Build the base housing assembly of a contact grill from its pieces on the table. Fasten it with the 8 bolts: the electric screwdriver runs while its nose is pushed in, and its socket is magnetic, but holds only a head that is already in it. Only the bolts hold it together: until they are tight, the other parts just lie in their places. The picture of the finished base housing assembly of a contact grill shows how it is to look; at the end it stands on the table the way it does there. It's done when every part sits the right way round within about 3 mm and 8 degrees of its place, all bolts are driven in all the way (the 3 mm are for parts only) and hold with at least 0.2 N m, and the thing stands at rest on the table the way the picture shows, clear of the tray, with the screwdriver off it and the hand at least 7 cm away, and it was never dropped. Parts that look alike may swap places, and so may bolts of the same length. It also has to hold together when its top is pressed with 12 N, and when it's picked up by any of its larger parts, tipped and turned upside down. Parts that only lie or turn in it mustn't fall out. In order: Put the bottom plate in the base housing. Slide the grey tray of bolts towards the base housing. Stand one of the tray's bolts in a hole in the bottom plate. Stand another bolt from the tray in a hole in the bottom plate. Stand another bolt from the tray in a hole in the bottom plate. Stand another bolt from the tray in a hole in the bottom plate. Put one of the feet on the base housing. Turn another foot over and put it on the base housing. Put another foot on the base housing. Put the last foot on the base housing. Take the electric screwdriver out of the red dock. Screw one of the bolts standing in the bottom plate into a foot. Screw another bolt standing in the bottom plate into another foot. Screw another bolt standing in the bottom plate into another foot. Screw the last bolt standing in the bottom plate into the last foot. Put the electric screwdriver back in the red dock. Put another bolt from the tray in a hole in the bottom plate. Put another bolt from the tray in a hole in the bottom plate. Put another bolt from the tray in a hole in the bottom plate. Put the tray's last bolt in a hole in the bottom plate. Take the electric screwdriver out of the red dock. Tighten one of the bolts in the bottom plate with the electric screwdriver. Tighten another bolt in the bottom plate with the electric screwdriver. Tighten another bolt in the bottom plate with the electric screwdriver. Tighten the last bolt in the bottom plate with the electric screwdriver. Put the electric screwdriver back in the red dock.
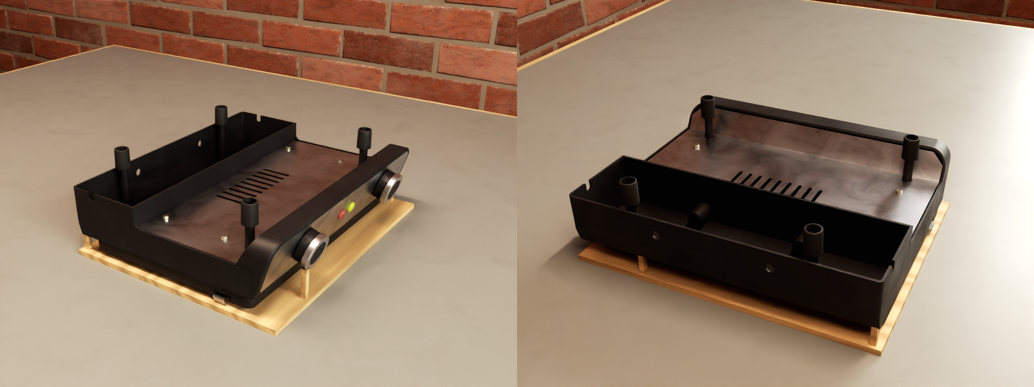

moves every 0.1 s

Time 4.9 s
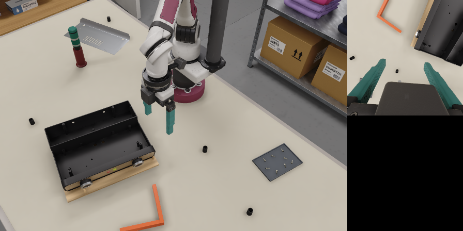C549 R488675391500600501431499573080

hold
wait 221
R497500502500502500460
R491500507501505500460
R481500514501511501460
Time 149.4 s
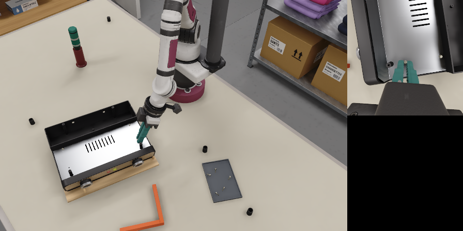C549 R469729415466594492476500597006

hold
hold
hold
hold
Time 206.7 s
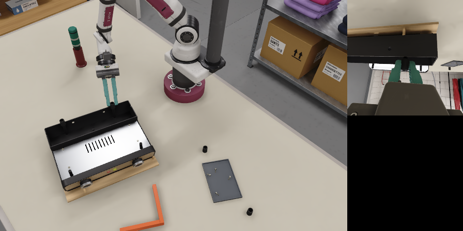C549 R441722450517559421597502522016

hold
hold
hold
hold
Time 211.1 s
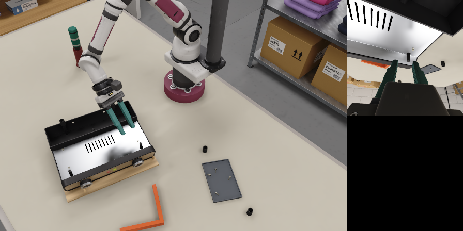C549 R461716414545578457568501573030

R549502474504484505500
R551501477504483505500
R552501481504483505500
R553503485503484505500
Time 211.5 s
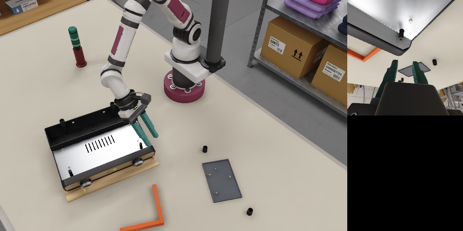C549 R482717405546585473550500587030

R554506491503483506500
R554508498503482506500
R552512507502482506500
R549516517502483506500
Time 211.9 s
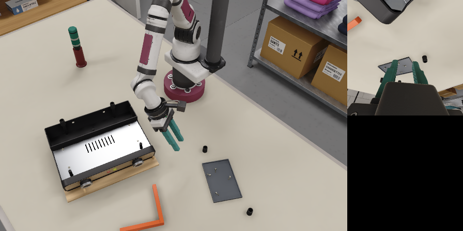C549 R503721405542590488527501596030

R545519523502483506500
R542520524502483506500
R535520521501486505500
R526519516500491503500
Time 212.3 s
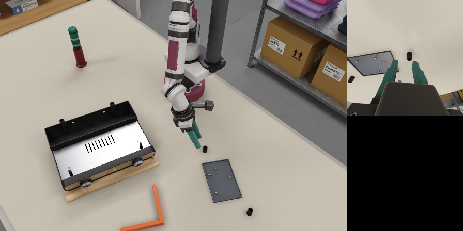C549 R519728413535594498506500600030

R518518510500495501500
R512518505
R506514502
R502507501
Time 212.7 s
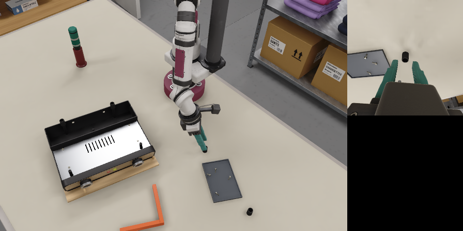C549 R524735415535594499503500600030

R500502501500500500500
R500500500
hold
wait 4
R501502500
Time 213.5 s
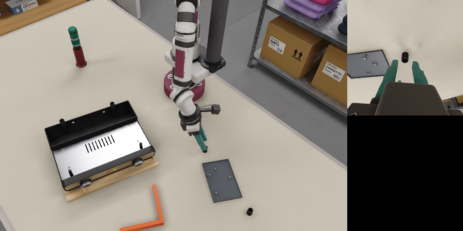C549 R524735415535594499503500600030

R503507500
R504511500
R503511499
R502510499
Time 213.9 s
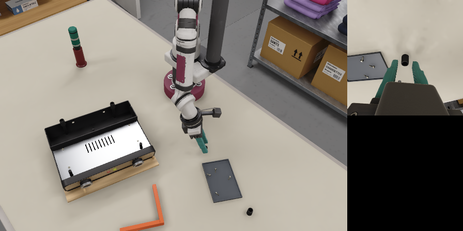C549 R525739414535594499503500600030

R502509500
R502507500
hold
hold
